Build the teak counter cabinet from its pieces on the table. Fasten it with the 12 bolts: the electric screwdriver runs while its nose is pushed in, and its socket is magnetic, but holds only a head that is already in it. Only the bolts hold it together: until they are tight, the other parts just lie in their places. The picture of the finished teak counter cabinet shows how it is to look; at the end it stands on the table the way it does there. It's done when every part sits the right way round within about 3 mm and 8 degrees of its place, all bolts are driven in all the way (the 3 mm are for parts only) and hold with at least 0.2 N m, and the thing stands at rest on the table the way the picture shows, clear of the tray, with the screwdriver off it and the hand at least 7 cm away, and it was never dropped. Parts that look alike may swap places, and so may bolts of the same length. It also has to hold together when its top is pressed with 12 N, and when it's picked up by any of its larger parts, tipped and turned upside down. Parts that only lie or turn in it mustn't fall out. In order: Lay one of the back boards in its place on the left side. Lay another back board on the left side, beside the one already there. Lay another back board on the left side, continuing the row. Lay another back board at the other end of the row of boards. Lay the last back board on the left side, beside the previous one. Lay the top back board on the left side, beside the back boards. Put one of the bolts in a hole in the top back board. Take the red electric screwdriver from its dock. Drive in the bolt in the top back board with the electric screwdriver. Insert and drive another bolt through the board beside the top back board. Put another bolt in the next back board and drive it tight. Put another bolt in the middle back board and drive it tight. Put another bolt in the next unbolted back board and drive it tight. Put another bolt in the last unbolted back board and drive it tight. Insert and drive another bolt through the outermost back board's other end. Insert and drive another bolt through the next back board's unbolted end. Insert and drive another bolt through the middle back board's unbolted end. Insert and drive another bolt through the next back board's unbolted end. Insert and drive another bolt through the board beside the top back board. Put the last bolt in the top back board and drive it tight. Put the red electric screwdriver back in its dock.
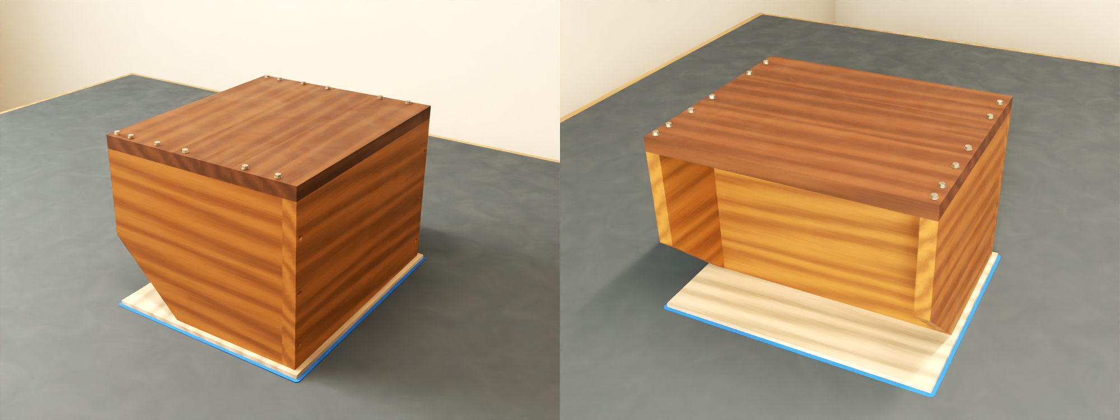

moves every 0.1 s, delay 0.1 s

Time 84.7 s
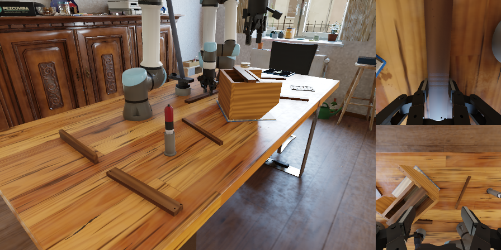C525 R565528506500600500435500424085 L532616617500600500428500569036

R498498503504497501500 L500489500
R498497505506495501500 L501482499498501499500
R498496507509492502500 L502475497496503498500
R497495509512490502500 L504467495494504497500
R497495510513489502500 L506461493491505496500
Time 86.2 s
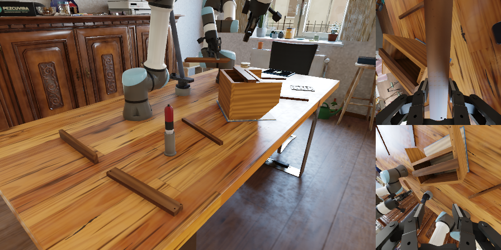C525 R560520519485584551476547415055 L539561607516585450457551574036

R496494510516491497500 L508451490486506489500
R496493509516491497500 L507452491486506489500
R496494509517492497500 L507451491486506489500
R496494510517492496500 L508451490486506488500
R495494510517492496500 L510453488486505488500
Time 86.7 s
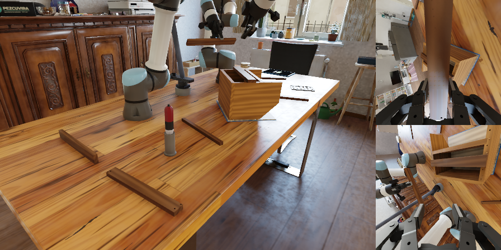C525 R558516525479566572493573431055 L544532601524564427480577560036

R495493510516493496500 L513457485486504488500
R497494510517494495500 L516461480486504487500
R497494511517494495500 L520467475486504486500
R497494510517495495500 L523473471486503487500
R497493509517495494500 L526476468486503487500
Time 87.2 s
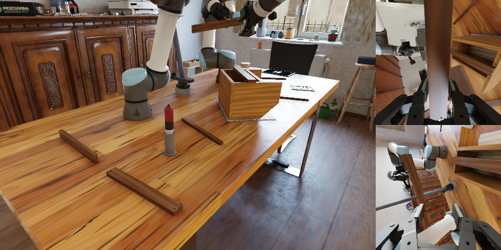C525 R556513531474545586508589456055 L552510592529538412505591541036

R496493509517496494500 L529479466486502486500
R496493509517497494500 L527481469487502488500
R496493509517497494500 L523484472489501490500
R497494509517497494500 L517487479491501492500
R496494509517498494500 L513492484494501494500
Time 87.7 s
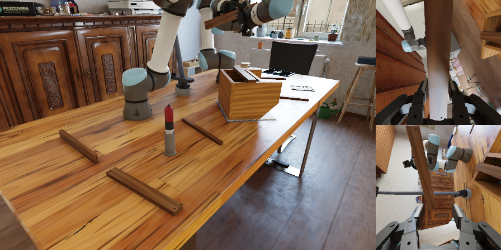C525 R554509536471520594522597486055 L565498576531511406527594520036

R496494508515499494500 L507496491496501497500
R497494507512499495500 L503499496
R498496505509499497500 L501500499
R499497503507499498500 L500500499500500500500
R499498502504499498500
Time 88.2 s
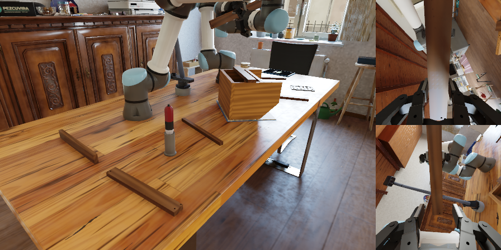C525 R552506540470501595531595509055 L568496572531503405533594513036

L500500500
R500500500
hold
hold
hold
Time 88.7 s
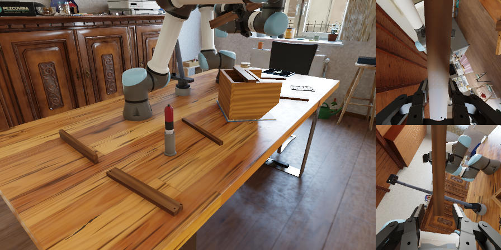C525 R552506541469497595533593514055 L569496572531503405533593513036

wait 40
R500500501500500500503
R498500506
R496500512
R494499520500500500495
R493499526
R492499528
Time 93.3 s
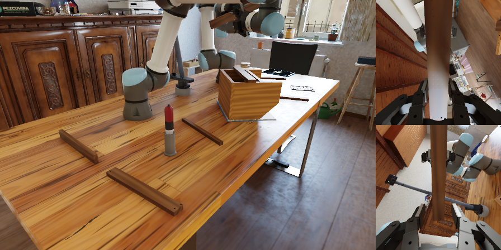C525 R550506547469497595533593514053 L569496571531503405533593513036

R492499525500500500500
R493499520
R494499516500500500500
R496500511
R498499507
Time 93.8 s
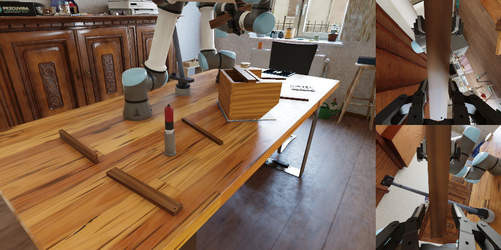C525 R546505559469496595533593515053 L569496572531503405533593513036

hold
R500500500
R500500499500500500460
R500500500500500500460
R500500500500500500460
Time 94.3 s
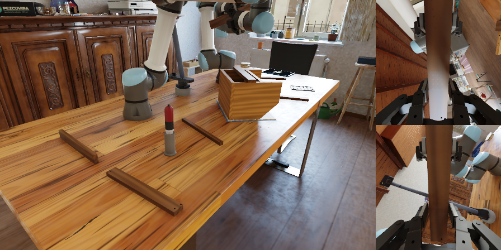C525 R546505560469496595533593514036 L568495572530503405533594513036

R500500500500500500490
R500500500500500500490
R500500500500500500490
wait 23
L500500500500500500518
hold
hold
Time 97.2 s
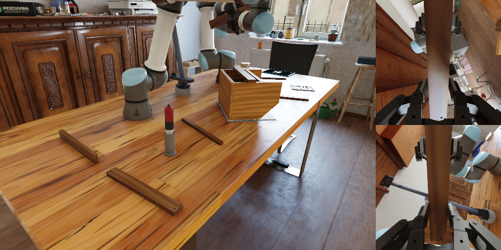C525 R546505560469496595533593514036 L568496572531503405533594513055

hold
L500500502
L498500506
L496500511
L495499517
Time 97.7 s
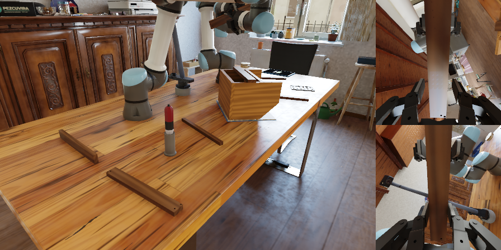C525 R546505560469496595533593514036 L568496573530503405533594513054

R501500500 L497499522501499501504
R504500499498499498500 L504500524502497502500
R508501497496499496500 L514499524503495503500
R511501495494498494500 L525499521504493505500
R515500493492498491500 L536499518505491507497
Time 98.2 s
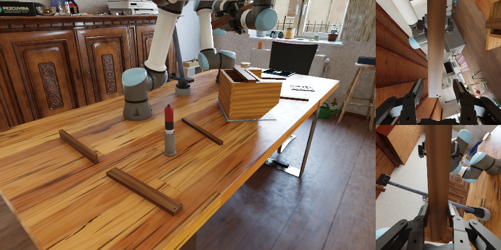C525 R548505559468502595536593511036 L571495585535507407529594517058

R520501492490497489500 L544500516505489509500
R524502491489497488500 L550500514506488509500
R524502491489496488500 L552500511506487509500
R524503491488496487500 L555500511505487510500
R522506492488496487500 L554501511505487510500
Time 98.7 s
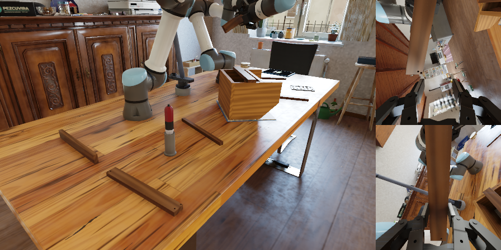C525 R559506554464525590553585498036 L594495592550520416511595529055

R519510492488495487500 L555503512505486511500
R515514494488494488500 L553502513504486510500
R512518495488493488500 L551501516503486510500
R510522497487493488500 L546500520503486510500
R508525498487493488500 L542500526502486510500
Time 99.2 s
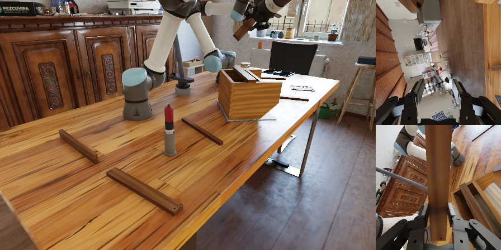C525 R569513550464554576573567487036 L625496600564539434482591536055

R508525497487492488500 L540500532502485511500
R508526496487492489500 L536500536502485511500
R507526496486492489500 L534500540501484511500
R507526497487491489500 L532500542501484510500
R507526497487490489500 L532500542501484510500
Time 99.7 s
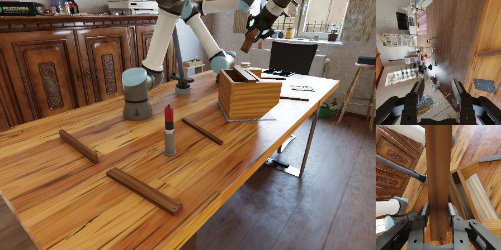C525 R573527548467577555586548485036 L645497618570554454454584529055

R506526496486491490500 L532501541500485510500
R507526496486491490500 L533501542500484511500
R508527496486490491500 L532501542500484511500
R507527496486489492500 L531502542500484510500
R507526496487489492500 L527506539499484510500
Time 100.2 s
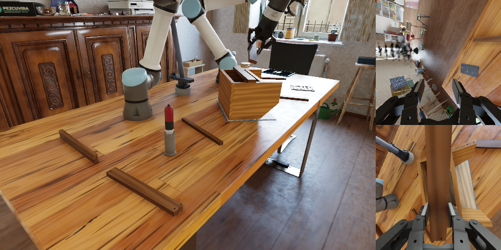C525 R577542546473592529595530493036 L662497641568568474432573512055

R507526496487490492500 L522513538499483510500
R506526497487490493500 L517521537499483510500
R505524497489492494500 L511528533499484509500
R504522499491493496500 L506536531498483509500
R502519500494495497500 L502539530498483509500
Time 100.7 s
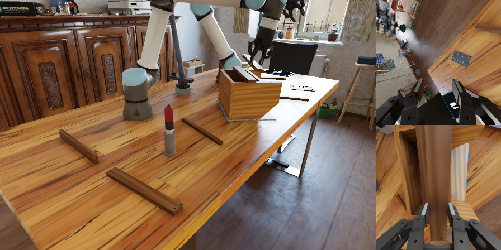C525 R581555544481598504598519504036 L672508661560579491420559488055

R500515501496497498500 L500541529498483509500
R500511500 L499542528497483509500
R500506501 L499542528497483509500
L499542527497483508500
L499541526497484508500
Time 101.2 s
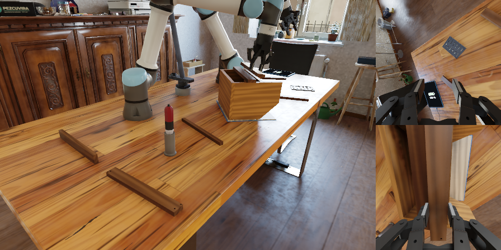C525 R582561544483599499598517506036 L672530676547588502420544459055

L499540526497483509500
R500500500 L498539527497483509500
L498539528497483508500
L499539528496483507500
L499539527496483507500
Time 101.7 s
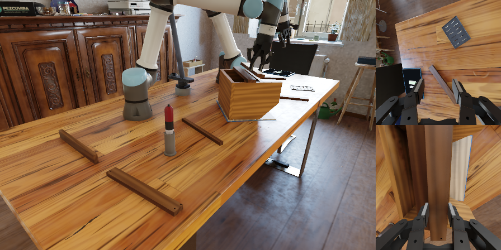C525 R582561544483599499598517507036 L671552691531595508432528433055

L499539527496483508500
L498539527496483508500
L498538528496484507500
L498539528496483507500
L499538527496483506500
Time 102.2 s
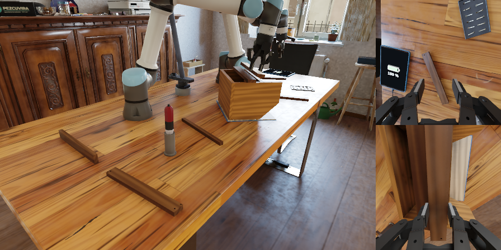C525 R582561544483599499598517507036 L671573706515599507453513413055

L500538527496483506500
L500536526496485506500
L500531523496487505500
L500523517497490504500
L500515511499493503500
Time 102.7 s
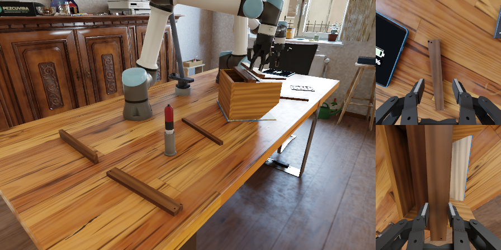C525 R582561544483599499598517507036 L670592719502600501479502402055

L500509506500496501500
L499504503500498500500
hold
hold
hold
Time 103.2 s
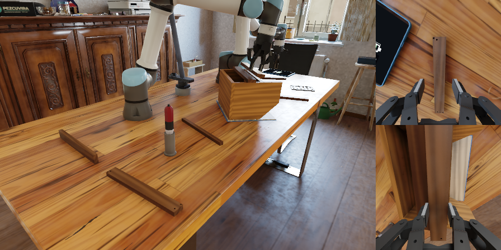C525 R582561544483599499598517507036 L670595722501600500484500401055

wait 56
R500502499
R499503499500500501500
R499504499500500502500
R500505499500500502500
R500506499500500502500
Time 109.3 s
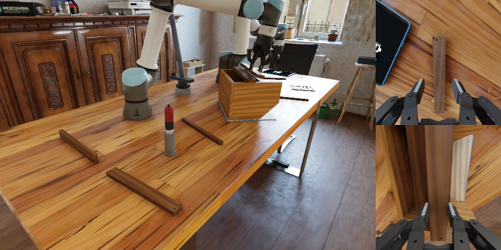C525 R581562544482598498598518507036 L670595722501600500484500401055

R499506499500500502500
R499505500
R499504500
R500503500
R500503500
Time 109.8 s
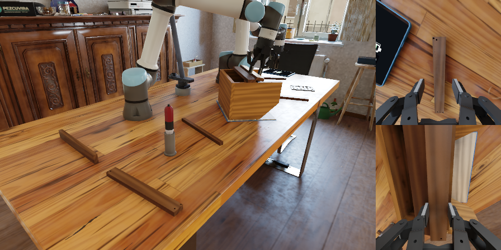C525 R581565543479598498598521506036 L670595722501600500484500401055

R500503500
R500503499
R500500500
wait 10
R499500499
R498499499
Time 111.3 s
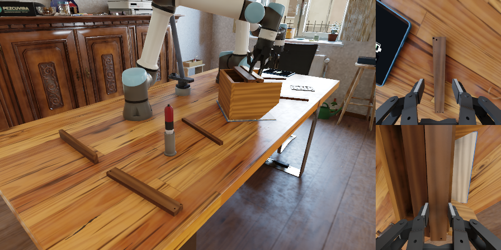C525 R581566543479598499598521507036 L670595722501600500484500401055

hold
R498500500500500501500
hold
R499500500
hold
hold
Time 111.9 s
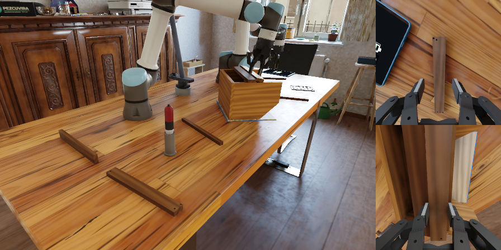C525 R581566543479598499598521507036 L670595722501600500484500401055

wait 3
R498500500500500501514
R498500500500500501510
hold
R500500500500500500500
R501499500
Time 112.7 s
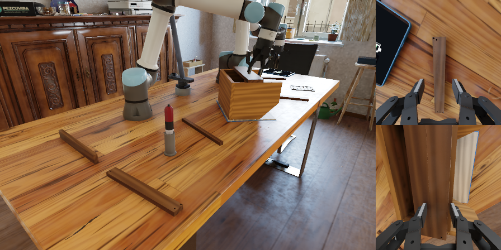C525 R580566543479598499597521507046 L670595722501600500484500401055

R501497500
R500493500500500500509
R500485499
R500476499
R500469500
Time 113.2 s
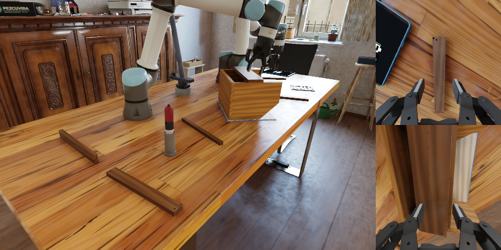C525 R581562543479598498598521507055 L670595722501600500484500401055

R500466500
R500473500
R500483500
R500491500
hold
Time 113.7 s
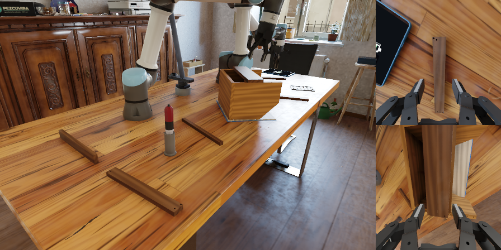C525 R580549543479598498598521507055 L670595722501600500484500401055

hold
hold
hold
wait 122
L500500500500500500503
L500503500
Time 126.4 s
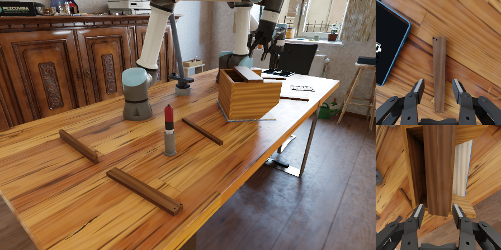C525 R580547543479598499597521507055 L670595722501600500484500401056

L500507500500500500494
L501513500
L501519499
L500525499
L500528499
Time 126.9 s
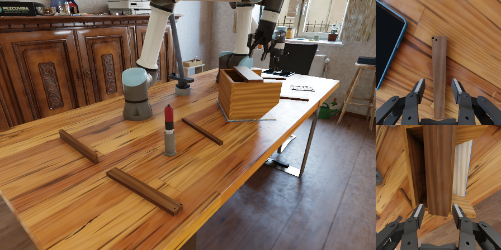C525 R580547543479598499597521507055 L671600721500600500484500401053

L501527499
L500523499
L500518499
L500513499
L500509500500499500500
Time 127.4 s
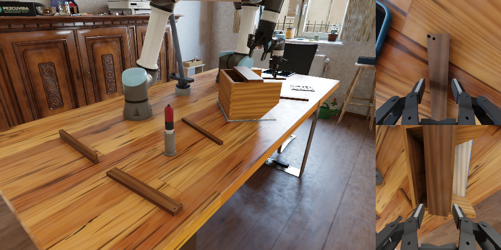C525 R580547543479598499597521507055 L671614721500600500484500401053

L500506501
L500503501
L500501500
hold
L500500500500500500460
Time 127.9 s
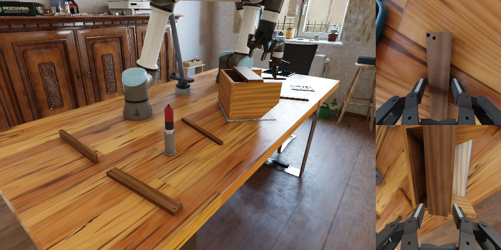C525 R580547543479598499597521507055 L671616721500600500485500401053

L500500500500500500460
L500500500500500500460
L500500500500500500490
L500500500500500500490
L500500500500500500490
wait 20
R500500501 L500499500
R500498502500499498500 L500497500
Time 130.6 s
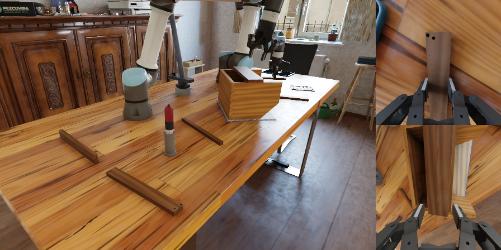C525 R580547543479598499597521507055 L671616721500600500485500401036

R501496504500498496500 L500493499
R501492507499497493500 L498487497501500501500
R502489511499496490500 L496480492501499503500
R502486514499495487500 L493475486501497506500
R502484516498494485500 L489471479501496509500
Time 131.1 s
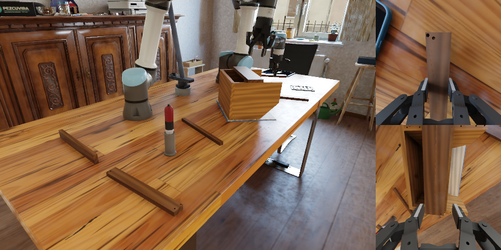C525 R581543547491600497599510512055 L670610719498600501486501401036

R502482518498493483500 L485468471502495512500
R503482518497493483500 L483469465502494515500
R503482517497493483500 L481468463503494516500
R503481517497493483500 L480466463503493517500
R503481517497493484500 L480467464503493517500
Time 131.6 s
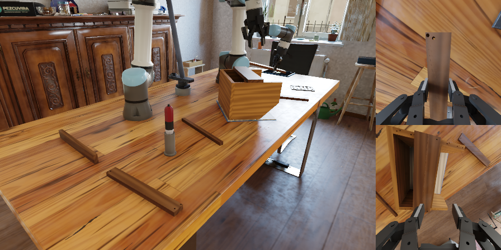C525 R583534556521597493595481524055 L661593702475597505496504400036

R503481518496493484500 L480468464503493517500
R502481518495494483500 L480467462504494517500
R502482518495494483500 L481468463504494517500
R502481518495494483500 L481469463505494517500
R502481518495494483500 L480469462505493517500
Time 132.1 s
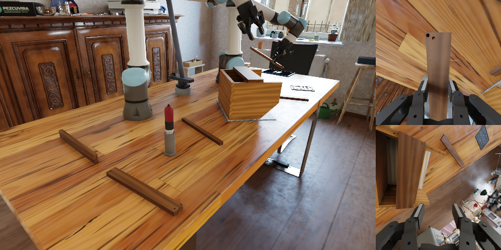C525 R584524566550586489582457538055 L650576682448585508506513401036

R502481518495494483500 L480469462506494517500
R503483517494494484500 L482469463506494517500
R503482518493494484500 L481468463506494518500
R502482518493495483500 L479467462506494518500
R502482517493496483500 L479468462507495517500
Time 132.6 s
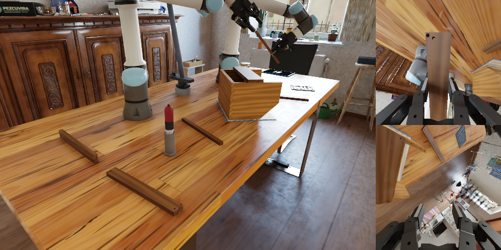C525 R585513575574566487561440552055 L639559662426566511510527404036

R503481517493496484500 L479466461507495517500
R503481518493496484500 L480467462507495517500
R503481519493496483500 L480466462508496517500
R503481518492496484500 L480467462508497517500
R503481518492497484500 L480467461508496517500
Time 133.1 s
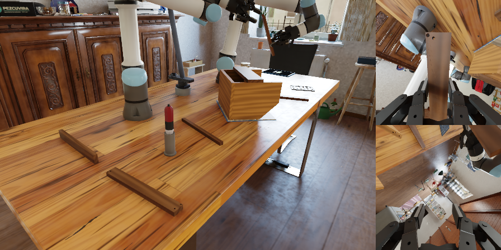C525 R586503585591538487537433564055 L628540642410541513507544410036

R503482517492498484500 L481468462508496517500
R502483517492498484500 L482467461509497517500
R502485514494498487500 L482467461509498517500
R502489510495499489500 L482469463508498516500
R502492508496499492500 L484474468507498514500
